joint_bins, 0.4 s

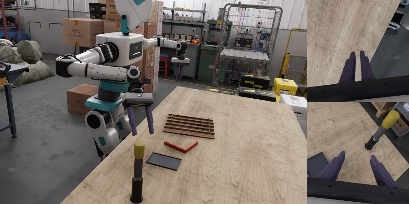R joints 115 96 -120 116 -134 76 67, 436 -589 195, 42 -50 -76, -66 -74 12, 70. L joints 92 83 -89 123 92 -92 -20, 349 371 177, 0 0 -100, -86 -50 0, 13. Torso joints 359. Base. Camera 757 -1478 678, -29 89 -35, 94 33 7

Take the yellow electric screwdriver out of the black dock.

116 126 125 107 93 118 178 139 128 128 128 128 128 128 128 26 128 128 128 128
